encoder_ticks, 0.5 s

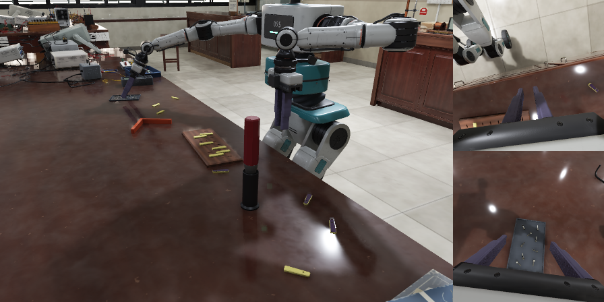R joints 81 49 -101 36 -83 45 8, 662 -598 32, 47 -17 -87, -35 -94 0, 118. L joints 116 80 -117 121 -87 87 35, 360 370 118, 0 0 -100, 8 100 0, 27. Torso joints 306. Base. Camera 977 1234 489, -40 -82 -40, -90 44 0
2966,2606,902,2454,1102,2560,2139,118,3366,2962,720,3422,1060,3038,2445,27,306,0,0,2048

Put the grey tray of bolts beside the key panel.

2943,2592,911,2427,1115,2546,2120,118,3366,2962,720,3422,1060,3038,2445,27,306,0,0,2048
